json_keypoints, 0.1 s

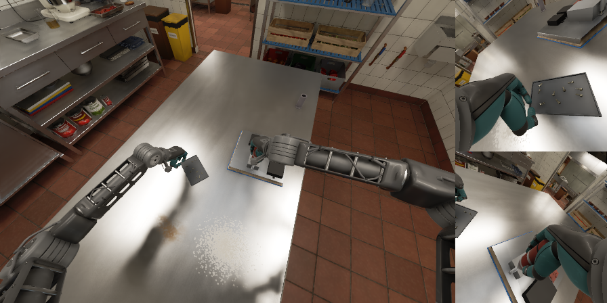R 544 -115 926, -3 0 -100, 98 21 -3, 27, tips 15 26 124, 24 67 125, 6 68 126, -11 43 56. L 573 239 795, -8 4 -100, -88 47 8, 2, tips 18 -35 107, 18 -59 108, 7 -44 74, -10 -40 66. Base. Head 1 58. Camera 228 1 1477, 52 1 -85, 1 -100 0
{"right": {"points": [547.1, -114.5, 1045.5, 521.2, -119.6, 926.2, 567.0, -109.8, 925.0], "thumb": [15.2, 25.9, 124.3], "index": [24.2, 67.1, 125.1], "middle": [6.4, 68.2, 125.6], "ring": [-10.5, 42.9, 55.7]}, "left": {"points": [582.2, 234.4, 914.1, 563.5, 243.8, 795.4, 582.7, 233.5, 793.6], "thumb": [17.5, -34.7, 106.6], "index": [18.1, -59.4, 107.9], "middle": [6.7, -43.8, 74.5], "ring": [-10.0, -40.4, 66.0]}, "base": [0.0, 0.0, 0.000], "head": [0.012, 1.020]}

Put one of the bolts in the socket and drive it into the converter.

{"right": {"points": [547.8, -113.5, 1046.6, 529.4, -117.1, 927.0, 560.3, -110.5, 926.2], "thumb": [18.2, 56.8, 112.4], "index": [21.8, 52.2, 120.2], "middle": [5.6, 53.4, 120.3]}, "left": {"points": [582.5, 234.4, 914.2, 563.8, 243.8, 795.6, 583.0, 233.5, 793.7], "thumb": [17.3, -35.2, 106.2], "index": [18.0, -59.7, 107.7], "middle": [6.6, -43.9, 74.7], "ring": [-10.0, -40.4, 66.1]}, "base": [0.1, 0.0, 0.000], "head": [0.013, 1.020]}
